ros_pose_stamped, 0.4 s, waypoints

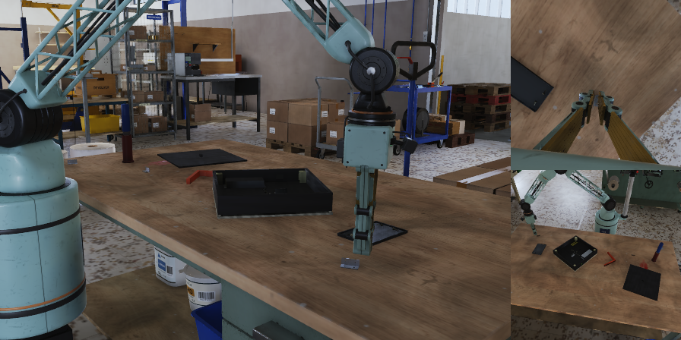R 457 -732 56, -1 1 -100, -86 -51 0, 12. Base. Camera -323 -1336 419, 62 75 -22, 77 -64 0
pose: {position: {x: 0.4566, y: -0.7323, z: 0.0562}, orientation: {x: -0.869, y: 0.494, z: 0.008, w: 0.002}}
gripper: {position: 0.0124}
base: {forward: 0.0000, left: 0.0000, turn_left: 0.000}

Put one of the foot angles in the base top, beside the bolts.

pose: {position: {x: 0.4563, y: -0.7322, z: 0.0508}, orientation: {x: -0.865, y: 0.501, z: 0.003, w: -0.002}}
base: {forward: 0.0000, left: 0.0001, turn_left: 0.000}
